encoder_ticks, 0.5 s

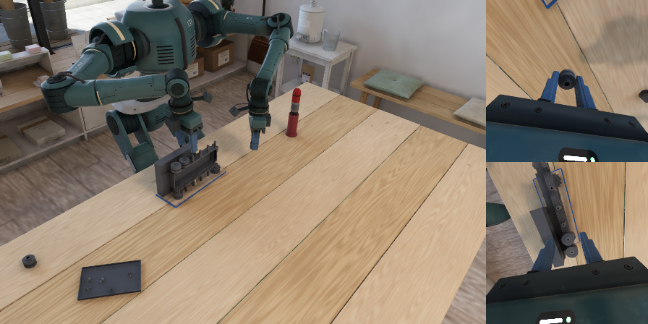R joints 90 59 -83 109 -84 91 -39, 431 -244 182, 0 12 -99, 100 -2 0, 46. L joints 99 14 -115 87 -78 65 -67, 475 26 76, 0 -5 -100, -71 71 -4, 30. Torso joints 341. Base. Camera 1177 -890 850, -51 62 -60, 75 66 4
3068,2723,1099,3293,1096,3080,1608,46,3173,2213,735,3036,1156,2783,1282,30,341,0,0,2048

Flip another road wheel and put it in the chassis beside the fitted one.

2975,2744,1195,3260,1324,2861,1702,50,3137,2460,890,3173,1289,2636,1121,20,341,0,0,2048
